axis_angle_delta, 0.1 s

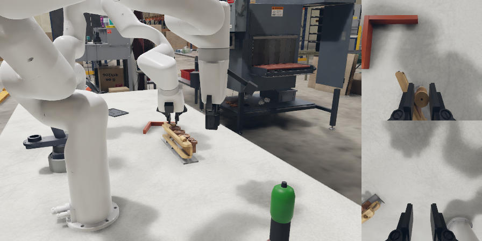R 379 -340 979, 1 0 -100, -60 -80 0, 26. L 427 118 853, 23 44 -87, 89 -46 0, 22. Camera 37 -1019 1201, 34 90 -29, 94 -35 -1

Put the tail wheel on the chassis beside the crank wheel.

right position: 0.0 0.0 0.0
left position: 0.0 0.0 -0.2; rotation: 0.96 0.28 -0.02 0.5; gripper: 1.7
